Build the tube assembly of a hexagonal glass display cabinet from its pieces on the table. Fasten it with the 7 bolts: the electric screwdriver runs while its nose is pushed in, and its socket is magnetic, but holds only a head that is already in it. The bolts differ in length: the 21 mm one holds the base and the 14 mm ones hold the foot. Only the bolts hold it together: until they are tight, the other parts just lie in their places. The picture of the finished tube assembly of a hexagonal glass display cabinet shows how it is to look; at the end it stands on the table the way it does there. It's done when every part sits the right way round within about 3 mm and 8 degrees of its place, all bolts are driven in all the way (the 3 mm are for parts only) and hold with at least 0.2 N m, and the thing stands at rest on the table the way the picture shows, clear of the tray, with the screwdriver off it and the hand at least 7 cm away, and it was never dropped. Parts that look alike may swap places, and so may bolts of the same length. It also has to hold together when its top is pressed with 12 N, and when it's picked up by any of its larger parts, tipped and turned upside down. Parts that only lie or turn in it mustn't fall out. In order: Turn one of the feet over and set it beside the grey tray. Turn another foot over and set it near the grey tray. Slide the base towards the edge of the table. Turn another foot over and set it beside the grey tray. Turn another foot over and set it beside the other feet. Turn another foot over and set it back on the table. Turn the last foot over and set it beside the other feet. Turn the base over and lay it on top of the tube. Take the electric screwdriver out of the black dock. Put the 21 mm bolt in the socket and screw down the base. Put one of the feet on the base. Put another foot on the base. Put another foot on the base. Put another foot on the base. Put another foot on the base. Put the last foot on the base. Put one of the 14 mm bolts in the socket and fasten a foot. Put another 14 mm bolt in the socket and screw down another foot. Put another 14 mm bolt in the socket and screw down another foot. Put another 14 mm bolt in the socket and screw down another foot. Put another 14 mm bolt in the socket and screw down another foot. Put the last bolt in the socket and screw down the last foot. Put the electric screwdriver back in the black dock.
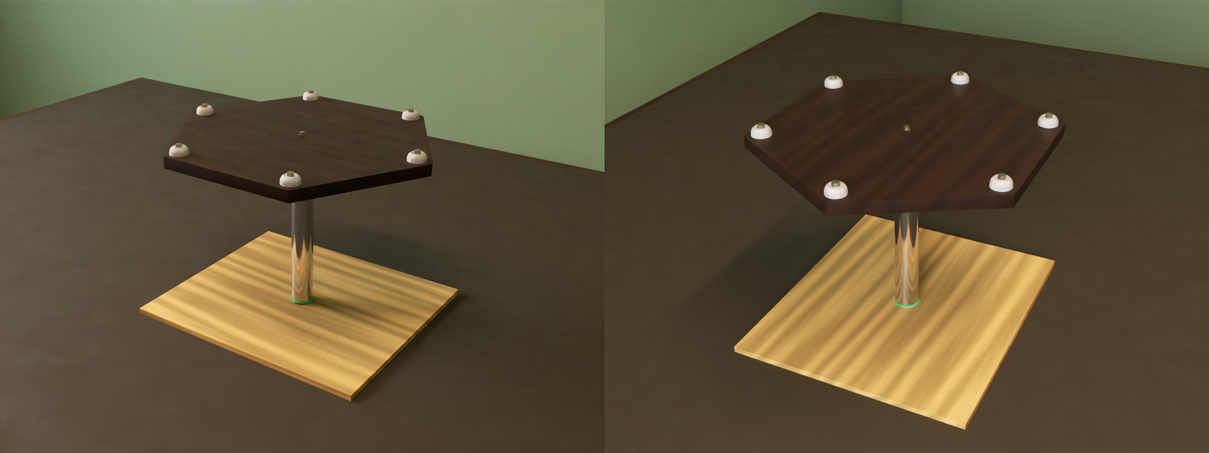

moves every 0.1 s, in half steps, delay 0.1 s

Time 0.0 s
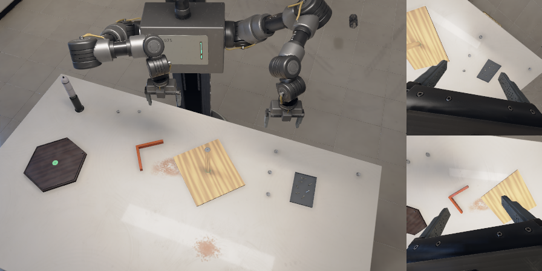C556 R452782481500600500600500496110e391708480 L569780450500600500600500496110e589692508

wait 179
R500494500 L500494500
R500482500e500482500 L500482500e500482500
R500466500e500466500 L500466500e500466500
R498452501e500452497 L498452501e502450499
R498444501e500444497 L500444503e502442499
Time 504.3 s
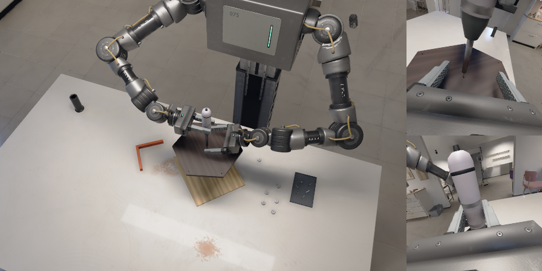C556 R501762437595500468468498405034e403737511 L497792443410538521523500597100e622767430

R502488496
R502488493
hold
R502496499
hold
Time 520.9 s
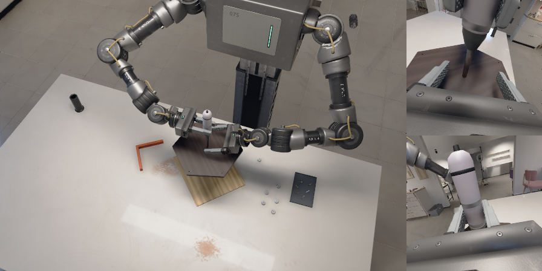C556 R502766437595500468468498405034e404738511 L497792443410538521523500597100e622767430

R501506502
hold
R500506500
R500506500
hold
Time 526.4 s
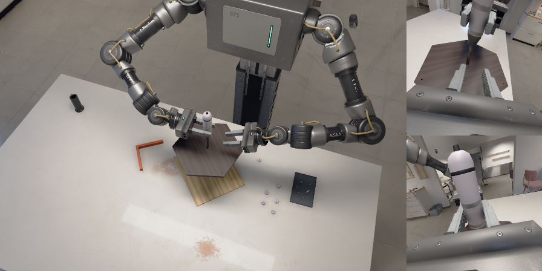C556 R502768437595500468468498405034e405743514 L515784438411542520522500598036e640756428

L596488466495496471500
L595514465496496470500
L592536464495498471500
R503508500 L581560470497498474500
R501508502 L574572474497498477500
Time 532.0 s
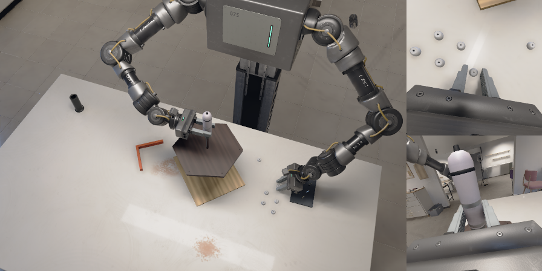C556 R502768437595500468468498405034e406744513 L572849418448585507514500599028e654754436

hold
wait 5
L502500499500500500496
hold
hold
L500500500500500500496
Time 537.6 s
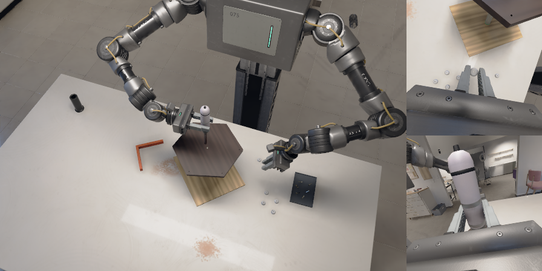C556 R499758438596500470470499404034e402738515 L551808423448585507514501599017e648743424

R414444521499522498500 L426428516
R411452523500524500500 L420428521
R411458523500524500500 L417436521
R408466523500526500500 L414444518e399464458
R399474525500526497500 L407448519e395448459
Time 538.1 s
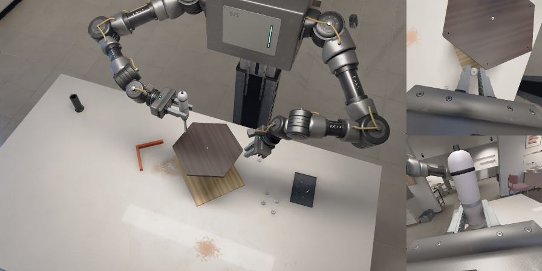C556 R479746443588500453453499412034e393729535 L531790427448585507514501599017e627739412

R395482526499528498500 L403452519
R395494529500528500500 L401462524e390450476
R399504528500528500500 L402476522e393458486
R403514527500526500500 L398486520
R406522524500524500500 L395498520501500502500
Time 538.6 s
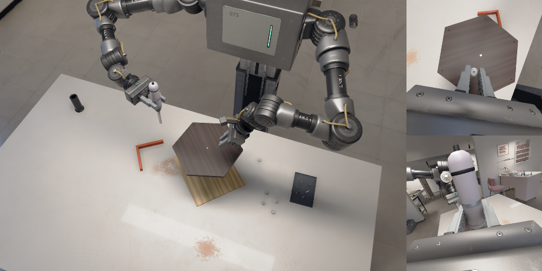C556 R453743450575500433433499425034e391721558 L507780432448585507514501599017e599727405

R412526522500522500500 L395512523
R424526518500520500500 L397524522
R449520513500514500500 L404534521
R472512507500508500500 L415542519
R491504502500504500500 L430550515
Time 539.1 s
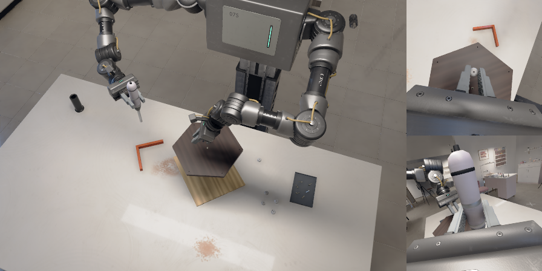C556 R433749455562500421421499438034e392718569 L481784437448585508515500599017e574728410

L446552510
R503498500 L465548508
L481540505
L490528503
L496516501
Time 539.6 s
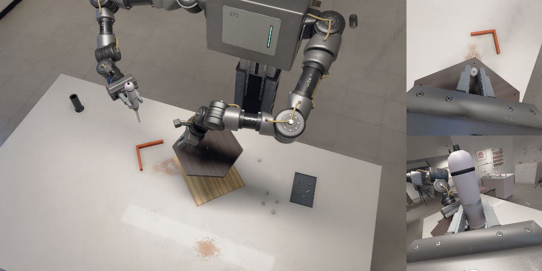C556 R431750455560500420420499440034e392718569 L468795440448585507514500599017e563735417

L497506500
hold
hold
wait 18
L498500501
L494500502
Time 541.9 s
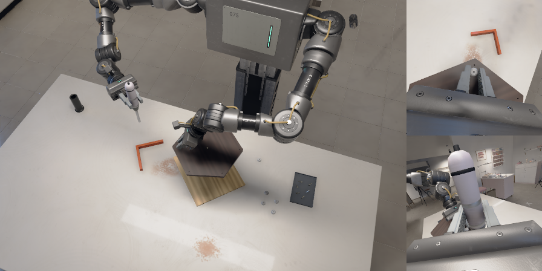C556 R431750455560500420420499440034e392718569 L467798440448585507514500599017e563736418

L491500502
L490500500
L488500502
L490502503
L491502502
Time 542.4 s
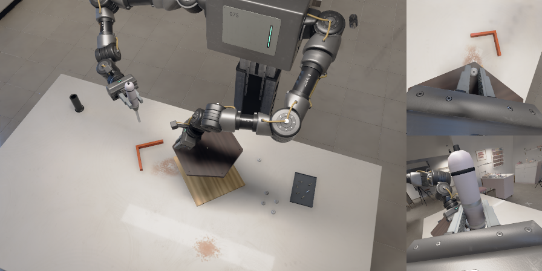C556 R431750455560500420420499440034e392718569 L465798441448585507514500599017e561736419

hold
L498502501
L500502500
L500504500
L500506500
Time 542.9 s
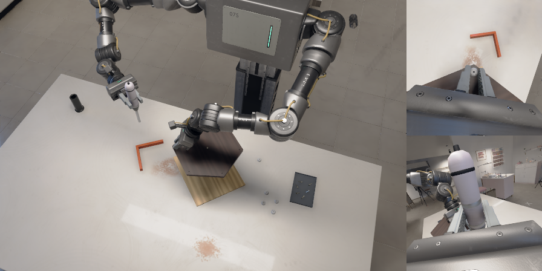C556 R431750455560500420420499440034e392718569 L463799441448585507514500599017e559736420

L500506500
L502506499
L503500500
hold
L500500500
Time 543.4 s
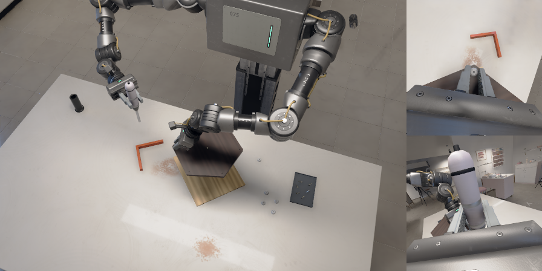C556 R431749455560500420420499440034e392718569 L463799441447585507514501599017e559737420

hold
hold
hold
hold
hold
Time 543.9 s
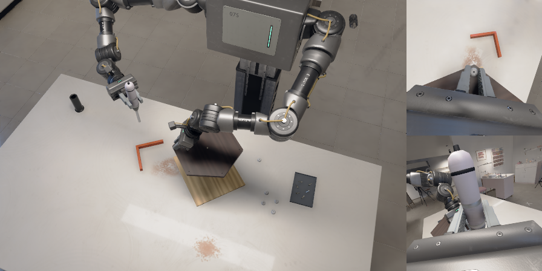C556 R431750455560500420420499440034e392718569 L463799441448585507514501599017e559736420

hold
hold
hold
hold
hold
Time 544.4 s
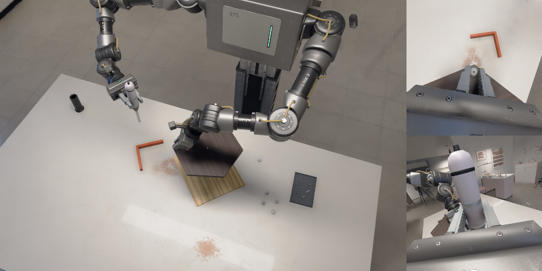C556 R431750455560500420420499440034e392718569 L463799441448585507514501599017e559736420

hold
hold
hold
hold
hold
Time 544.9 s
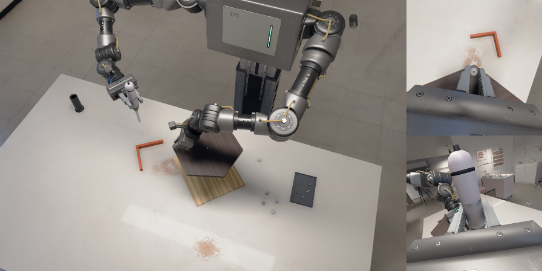C556 R431750455560500420420499440034e392718569 L463799441448585507514501599017e559736420

hold
hold
hold
hold
hold
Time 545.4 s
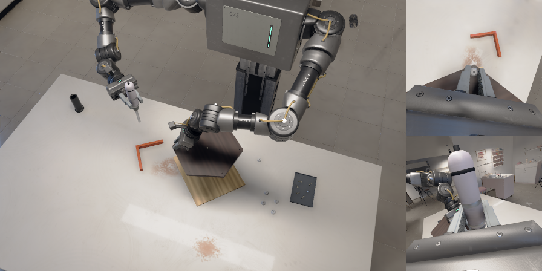C556 R431750455560500420420499440034e392718569 L463799441448585507514501599017e559736420

hold
hold
hold
hold
hold
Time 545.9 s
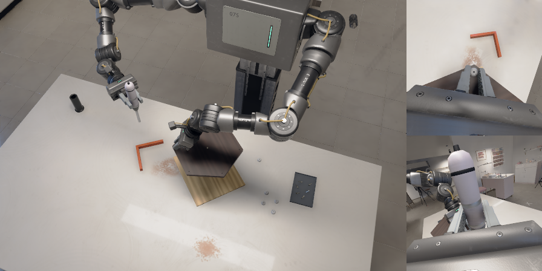C556 R431750455560500420420499440034e392718569 L463799441448585507514501599017e559736420

hold
hold
hold
hold
hold
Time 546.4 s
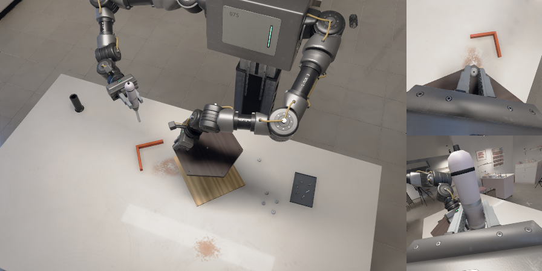C556 R431750455560500420420499440034e392718569 L463799441448585507514501599017e559736420

hold
hold
hold
hold
hold
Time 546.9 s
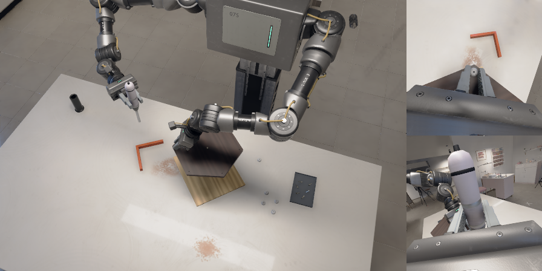C556 R431750455560500420420499440034e392718569 L463799441448585507514501599017e559736420

hold
hold
hold
hold
hold
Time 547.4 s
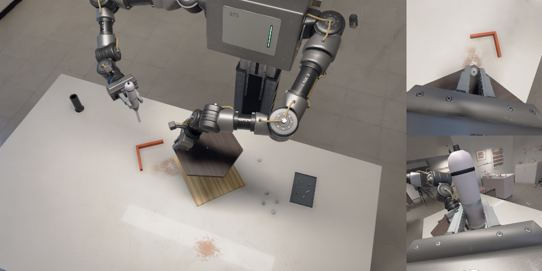C556 R431750455560500420420499440034e392718569 L463799441448585507514501599017e559736420

hold
hold
L503500500500500500515
L503500500500500500511
hold
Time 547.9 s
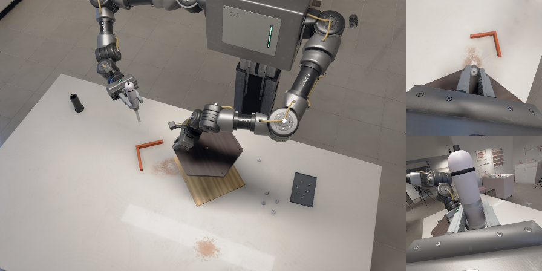C556 R431750455560500420420499440034e392718569 L463799441448585507514501599017e559736420

L500498500
hold
hold
L500498500
L500492500
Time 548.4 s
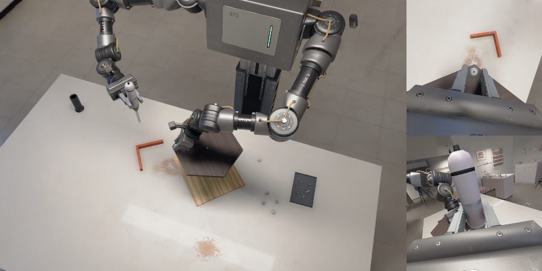C556 R431750455560500420420499440034e392718569 L463799441448585507514500599028e559736420

L502482499500500500508
L507466499
L515450496
L525432493
L538422487
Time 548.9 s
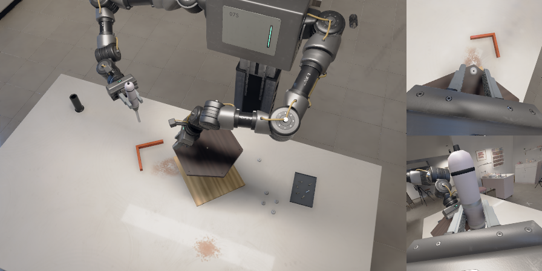C556 R431750455560500420420499440034e392718569 L464793440448585507514501599036e560733418

L551420480
L563422473
L573426469
L582430465e575434462
L586444464
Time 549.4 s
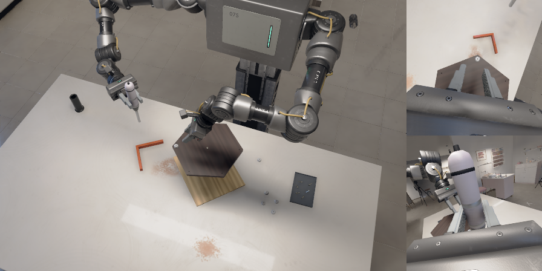C556 R431750455560500420420499440034e392718569 L477774435447585507514501599036e571721410

L594456463
L598472465
L601484462
L602506461
L602524461
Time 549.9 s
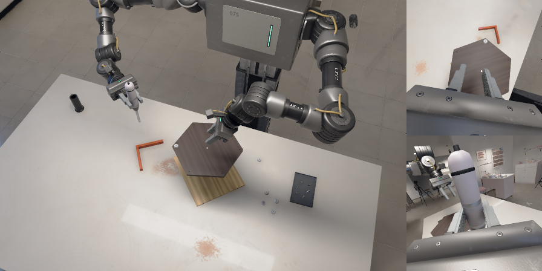C556 R431750455560500420420499440034e392717569 L500764426447585507514501599036e594713403

L595538465
L587548468
L583560469
L581570470
L574574471
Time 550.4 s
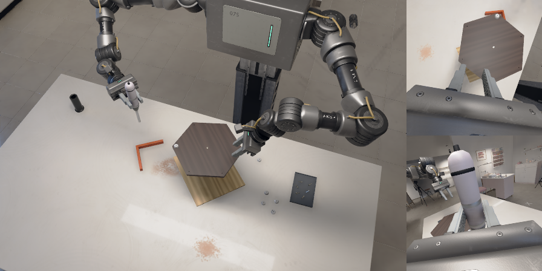C556 R431750455560500420420499440034e392717569 L523774416448585507514501599036e619720405

L570578472
L567584474
L565590476
L561588477
L556586478
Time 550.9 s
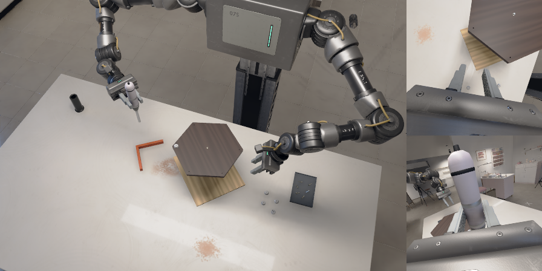C556 R431750455560500420420499440034e392717569 L540794410448585508515500599036e637730413

L555592482
L551594484
L547592482
L548590479
L549594481
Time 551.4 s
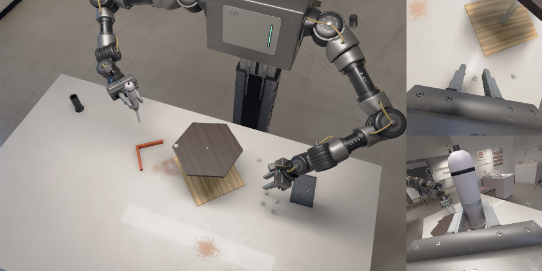C556 R431749455560500420420499440034e392717569 L554817404448585508515500599036e645739420

L549594484
L540586486e496526508
L530570489
L519550492
L512532496
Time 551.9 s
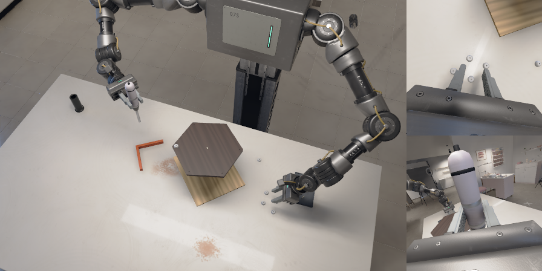C556 R432750455560500420420499440034e392718569 L564839400448585508515500599036e645746423

L507516499
hold
hold
hold
hold
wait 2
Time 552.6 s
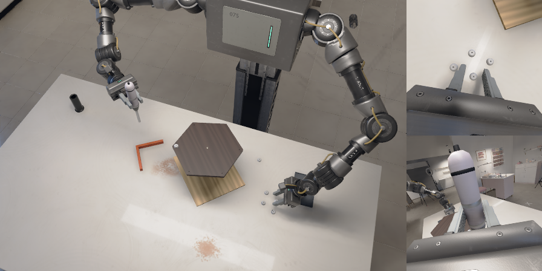C556 R431750455560500420420499440034e392718569 L566843400448585508514500599036e644748424

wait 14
L503500500500500500496
L506504501
L508508501
L510510502
L508508504
L505508503500500500496
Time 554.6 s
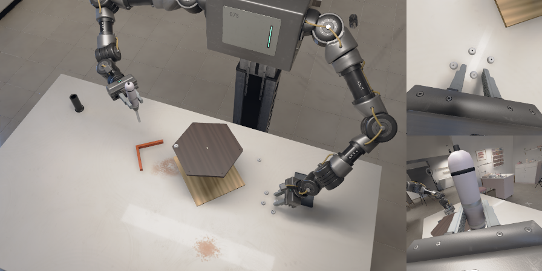C556 R431750455560500420420499440034e392718569 L567845400448585508514500599032e644748424

L503508503
L501510502
L500510500
L500510500
L500510500
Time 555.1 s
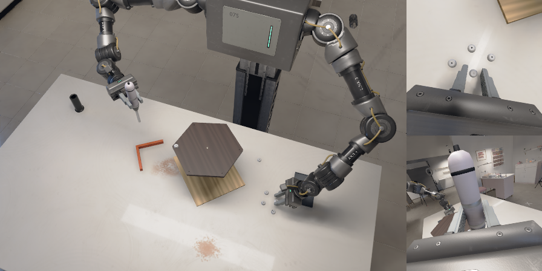C556 R431750455560500420420499440034e392718569 L567847400448585508514500599028e644749425

L500508500
L500506500
L500506500
L501506502
L500500500
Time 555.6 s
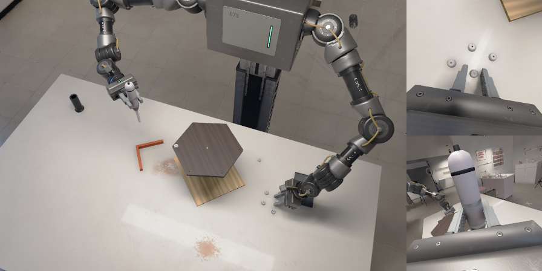C556 R431749455560500420420499440034e392718569 L567849400448585508514500599028e643750425

hold
hold
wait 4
L501500502
L501500502500500500496
hold
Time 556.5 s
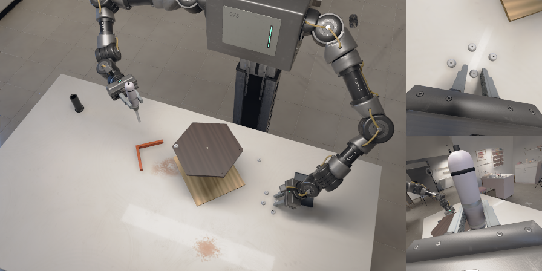C556 R431750455560500420420499440034e392718569 L567849400448585508514500599028e643750425

hold
L501500502500500500505
L501500502500500500505
L501500502500500500505
L500500500500500500505
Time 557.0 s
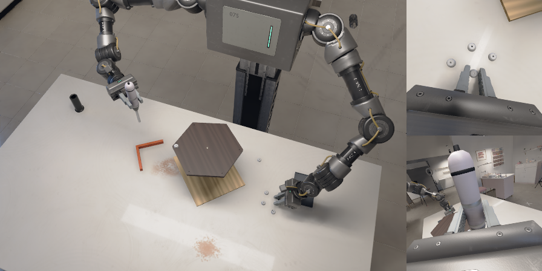C556 R431750455560500420420499440034e392718569 L567849400448585508514500599019e643750425

hold
hold
hold
L500500500500500500505
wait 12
L500498500
L501492502
L501482502
L498466501
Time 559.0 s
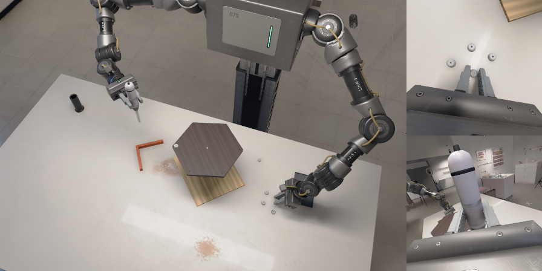C556 R431750455560500420420499440034e392718569 L568848401448585508514500599017e643750425

L493450501
L486430501
L475418504
L463408505
L451404506
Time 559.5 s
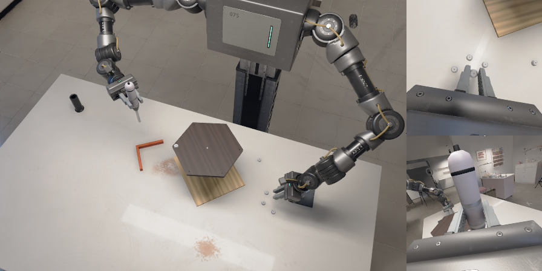C556 R431749455560500420420499440034e392718569 L564832401448585507514500599017e647743423

L444404507
L439406508
L434408507
L431406507
L431408507
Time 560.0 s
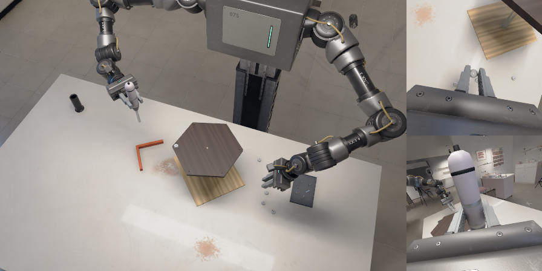C556 R431750455560500420420499440034e392718569 L549808403448585507514500599017e643735417

L431414510
L429422511
L428432509
L419438508
L409442509
